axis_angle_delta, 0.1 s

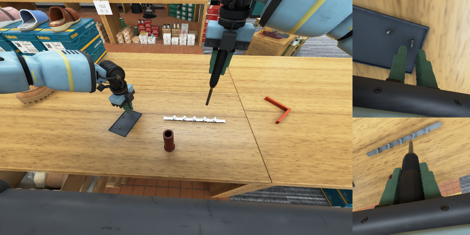R 570 -112 1041, -2 1 -100, -17 -99 0, 27. L 595 262 795, 0 0 -100, 96 -29 0, 16. Base. Camera 203 4 1259, 60 3 -80, 5 -100 0

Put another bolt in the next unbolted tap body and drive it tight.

right position: 0.0 0.0 0.1; gripper: 0.0
left position: 0.0 0.0 0.0; rotation: -0.08 -0.19 -0.98 0.2; gripper: 0.9
base: 0.0 0.0 0.0
